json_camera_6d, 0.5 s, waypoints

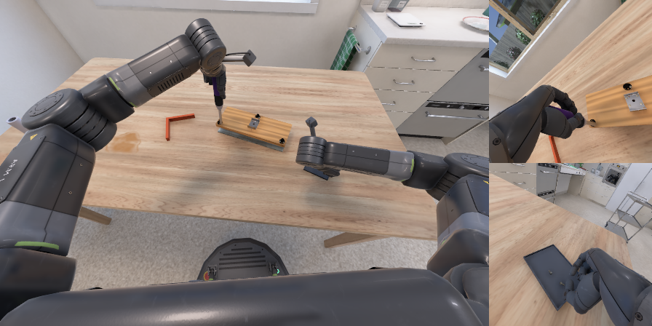R 284 8 622, 3 25 97, 100 2 -3, 1, tips 18 35 106, 18 59 108, 7 43 74, -10 40 66, -21 39 60. L -88 -244 587, -9 53 84, 0 84 -54, 5, tips 30 -40 120, 24 -58 124, 7 -63 124, -11 -43 56, -22 -42 51. Base. Head -3 53. Camera 563, 0 -54 -84
{"right": {"position": [0.284, 0.008, 0.622], "rotation": [0.023, -0.967, 0.252, 0.999, 0.016, -0.031], "gripper": 0.001, "thumb": [0.018, 0.035, 0.106], "index": [0.018, 0.059, 0.108], "middle": [0.007, 0.043, 0.074], "ring": [-0.010, 0.040, 0.066], "little": [-0.021, 0.039, 0.060]}, "left": {"position": [-0.088, -0.244, 0.587], "rotation": [0.996, 0.049, 0.076, 0.000, 0.843, -0.537], "gripper": 0.005, "thumb": [0.030, -0.040, 0.120], "index": [0.024, -0.058, 0.124], "middle": [0.007, -0.063, 0.124], "ring": [-0.011, -0.043, 0.056], "little": [-0.022, -0.042, 0.051]}, "base": [0.000, 0.000, 0.000], "head": [-0.059, 0.922]}

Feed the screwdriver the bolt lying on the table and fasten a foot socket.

{"right": {"position": [0.284, 0.008, 0.622], "rotation": [0.023, -0.967, 0.253, 0.999, 0.015, -0.031], "gripper": 0.001, "thumb": [0.018, 0.035, 0.106], "index": [0.018, 0.060, 0.108], "middle": [0.007, 0.043, 0.074], "ring": [-0.010, 0.040, 0.066], "little": [-0.021, 0.039, 0.060]}, "left": {"position": [-0.092, -0.235, 0.596], "rotation": [0.994, 0.059, 0.091, 0.002, 0.828, -0.560], "gripper": 0.000, "thumb": [0.014, -0.058, 0.112], "index": [0.022, -0.048, 0.120], "middle": [0.006, -0.046, 0.116], "ring": [-0.010, -0.042, 0.056], "little": [-0.022, -0.042, 0.051]}, "base": [0.000, 0.000, 0.000], "head": [-0.059, 0.922]}
